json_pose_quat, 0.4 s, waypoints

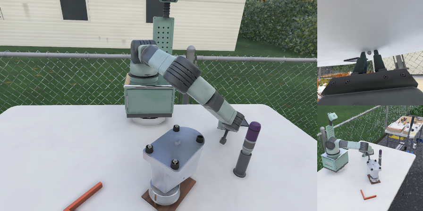R 151 409 19, -70 30 -64, -40 -92 0, 24. Camera 923 -43 551, -89 10 -45, 9 100 4
{"arm": {"position": [0.151, 0.409, 0.019], "rotation": [0.084, -0.887, 0.184, 0.414], "gripper": 0.024}}

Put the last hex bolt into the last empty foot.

{"arm": {"position": [0.152, 0.409, 0.019], "rotation": [0.085, -0.887, 0.185, 0.414], "gripper": 0.000}}
